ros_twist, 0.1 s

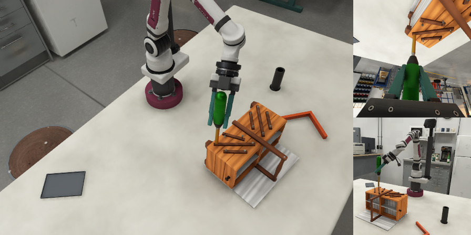R 397 -176 286, 26 -62 -74, 92 39 0, 32. Camera 645 -603 921, -44 45 -78, 77 64 -6

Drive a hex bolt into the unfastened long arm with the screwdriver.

twist: {linear: {x: 0.000, y: 0.001, z: -0.005}, angular: {x: 0.00, y: 0.00, z: 0.00}}
gripper: {position: 0.001}
